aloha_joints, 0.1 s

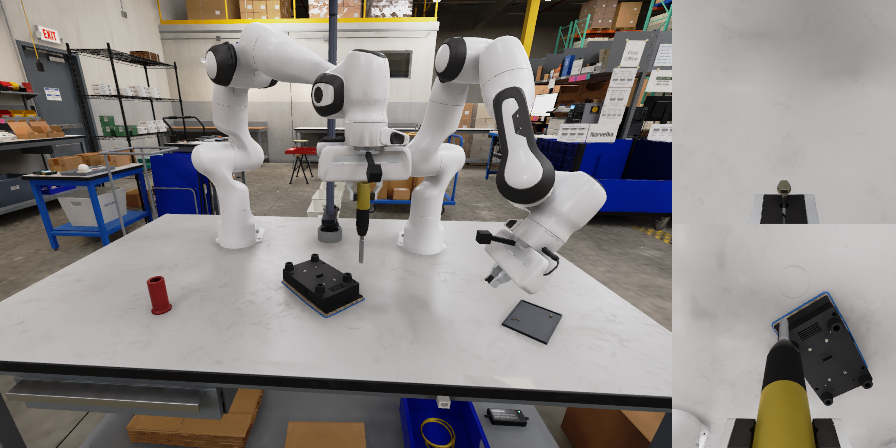R joints 44 18 4 97 -1 65 38, 495 115 315, -1 0 -100, 17 -99 0, 30. L joints -24 14 7 136 42 50 38, 516 424 122, 0 -57 -82, -100 2 -1, 2. Camera 1169 94 487, -94 -6 -34, -6 100 1
[-0.426, 0.239, 0.127, 2.379, 0.736, 0.870, 0.670, 0.02, 0.759, 0.309, 0.078, 1.700, -0.021, 1.140, 0.669, 0.38]

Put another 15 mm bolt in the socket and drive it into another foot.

[-0.429, 0.271, 0.182, 2.351, 0.889, 0.989, 0.623, 0.00, 0.757, 0.446, 0.075, 1.486, -0.030, 1.210, 0.663, 0.01]
